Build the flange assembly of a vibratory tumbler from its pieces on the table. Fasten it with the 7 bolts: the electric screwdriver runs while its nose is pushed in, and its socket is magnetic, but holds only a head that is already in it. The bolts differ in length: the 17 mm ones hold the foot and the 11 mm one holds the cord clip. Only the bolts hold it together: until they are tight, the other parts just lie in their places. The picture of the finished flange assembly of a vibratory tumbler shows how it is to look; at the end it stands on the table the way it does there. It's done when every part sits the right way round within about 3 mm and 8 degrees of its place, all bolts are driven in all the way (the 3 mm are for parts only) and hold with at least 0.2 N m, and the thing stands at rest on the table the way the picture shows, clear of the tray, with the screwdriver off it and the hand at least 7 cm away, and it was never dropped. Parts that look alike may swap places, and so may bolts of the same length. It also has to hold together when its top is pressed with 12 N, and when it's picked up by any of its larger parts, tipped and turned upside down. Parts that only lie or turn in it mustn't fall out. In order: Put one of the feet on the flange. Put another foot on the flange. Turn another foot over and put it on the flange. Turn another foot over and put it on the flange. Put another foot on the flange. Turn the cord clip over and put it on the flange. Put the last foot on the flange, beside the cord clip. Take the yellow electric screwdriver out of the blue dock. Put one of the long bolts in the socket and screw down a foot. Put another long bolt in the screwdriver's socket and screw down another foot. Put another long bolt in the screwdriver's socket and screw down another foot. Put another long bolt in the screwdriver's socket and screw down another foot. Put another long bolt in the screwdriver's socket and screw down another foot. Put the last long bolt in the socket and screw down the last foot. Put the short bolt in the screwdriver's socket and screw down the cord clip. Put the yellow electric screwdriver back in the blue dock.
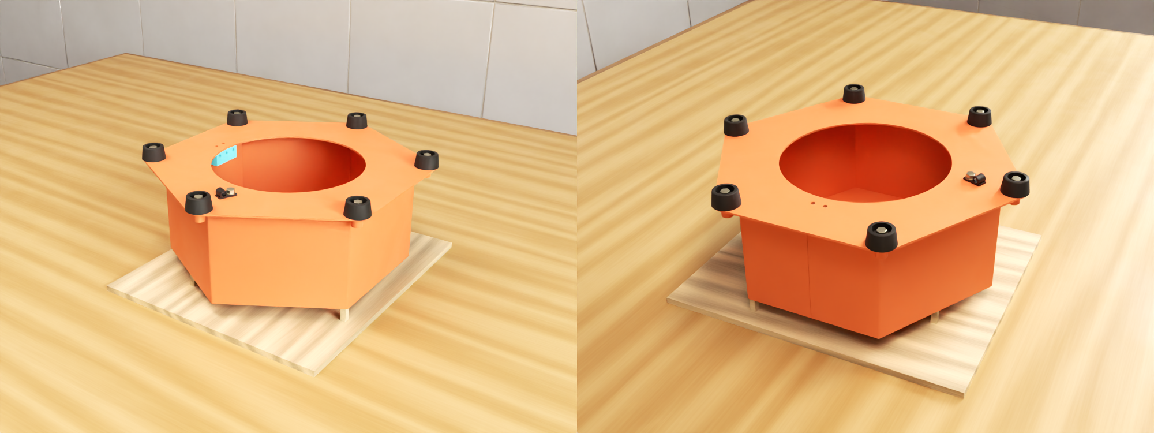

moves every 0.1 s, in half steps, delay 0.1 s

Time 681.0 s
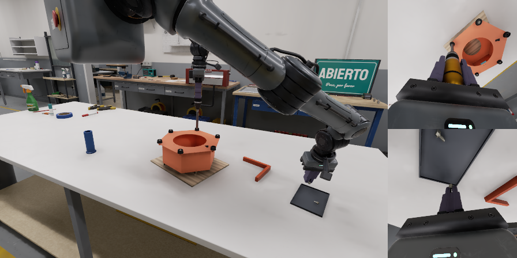C520 R616604415506592538401502511003e552514356 L512545492502600500492500400036e455433517

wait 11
L500500500
L500502503
hold
L500504503
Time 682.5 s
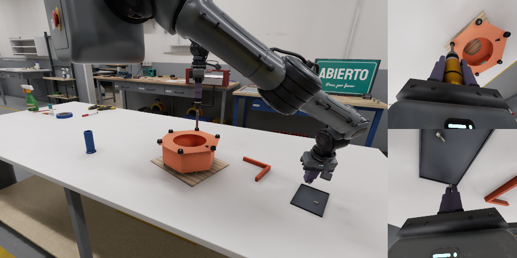C520 R616604415506592538401502511003e552514356 L512545492502600500492500400036e454433517

hold
L500506500
L500506500
L500506500
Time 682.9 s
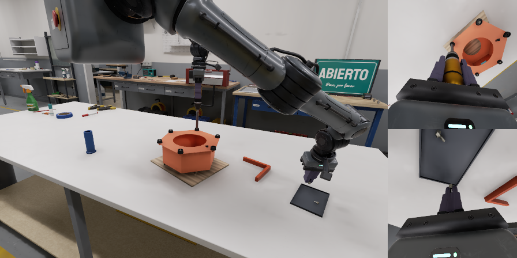C520 R616604415506592538401502511003e552514356 L512545492502600499492500400036e454433518

L500506500
hold
L500506500
hold
